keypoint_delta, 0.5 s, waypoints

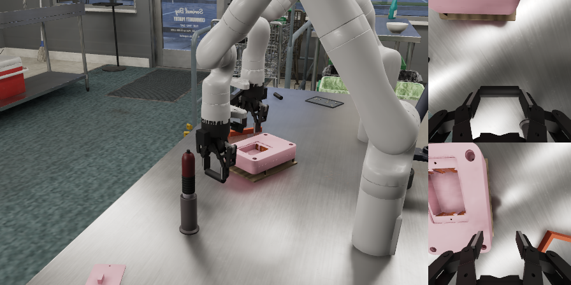R 121 477 1281, -1 100 1, -61 -1 79, 57. L 6 501 1007, 0 100 0, 67 0 -75, 66. Camera 579, 0 39 92, 100 0 0

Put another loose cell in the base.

R543503634498499489503500507 L524468541472500487531501512
